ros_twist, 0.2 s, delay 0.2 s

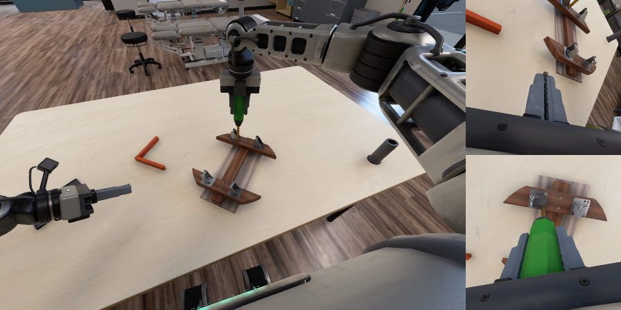R 559 -160 193, 1 0 -100, -29 -96 -1, 33. L 395 202 119, 33 -80 -49, -65 -57 49, 2. Base. Head -15 50. Camera 114 -20 518, 62 -17 -77, -26 -97 0

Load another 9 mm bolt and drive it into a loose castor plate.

right_twist: {linear: {x: 0.000, y: 0.000, z: -0.003}, angular: {x: 0.00, y: 0.00, z: 0.00}}
right_gripper: {position: 0.023}
left_twist: {linear: {x: -0.089, y: -0.091, z: 0.036}, angular: {x: -0.39, y: -1.10, z: -0.24}}
left_gripper: {position: 0.000}
cmd_vel: {linear: {x: 0.000, y: 0.000}, angular: {z: 0.00}}
head: {pan: 0.00, tilt: 0.00}
